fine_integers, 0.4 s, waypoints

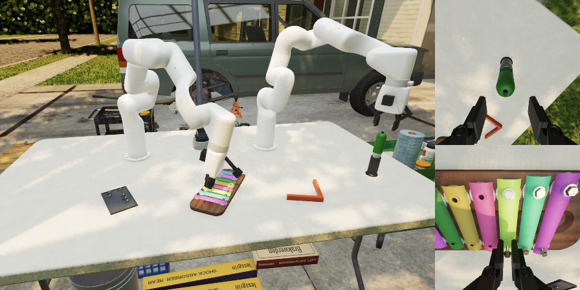R 441 -22 815, -11 -19 -98, 85 -52 0, 11. L 424 694 999, 0 0 -100, 87 50 0, 60. Camera 1308 -144 1360, -90 16 -41, 17 99 0
44073,-2158,81480,26335,14730,-2872,1069,42449,69428,99909,-15778,-27163,-17,5982

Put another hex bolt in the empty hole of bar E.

44023,-2267,81214,26345,14731,-2849,0,42441,69439,99912,-15775,-27164,-14,5982
